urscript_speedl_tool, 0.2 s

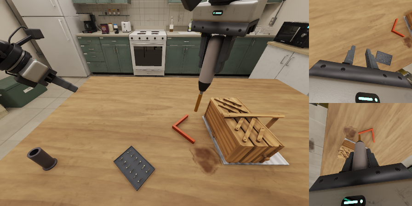R 144 102 284, 9 99 7, -63 0 77, 36. L -291 196 335, 34 82 46, 81 0 -58, 32. Base. Camera 486, 0 63 78, 100 0 0

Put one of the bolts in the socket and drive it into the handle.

speedl(in_tool([0.051, 0.076, -0.004, -0.04, -0.02, -0.21]), a=5) # right
rq_move(195) # right
speedl(in_tool([-0.088, -0.041, -0.064, 0.13, 0.00, -0.17]), a=5) # left
rq_move(182) # left
set_base([0.028, 0.000, -0.05])
